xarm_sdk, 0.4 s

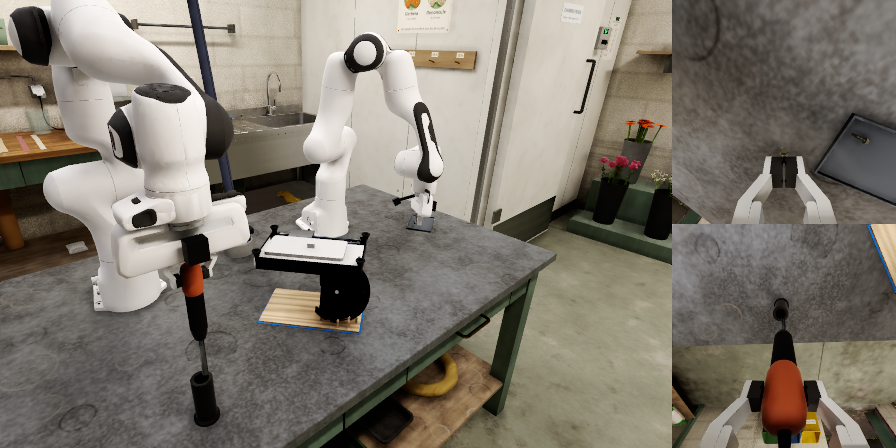R 568 -361 312, -1 0 -100, 3 100 0, 34. L 310 581 61, 10 -20 -97, -73 65 -21, 2. Camera 1132 -550 649, -69 60 -41, 65 76 2
right.set_servo_cartesian([567.7, -361.3, 311.6, 180.0, -0.3, 178.2])
right.set_gripper_position(366)
left.set_servo_cartesian([309.5, 580.7, 61.1, -167.9, -4.8, -132.3])
left.set_gripper_position(19)

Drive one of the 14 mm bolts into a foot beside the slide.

right.set_servo_cartesian([597.3, -299.2, 370.6, 179.9, -0.4, 195.7])
right.set_gripper_position(1)
left.set_servo_cartesian([341.9, 509.4, 81.3, -156.7, -21.5, -118.5])
left.set_gripper_position(0)
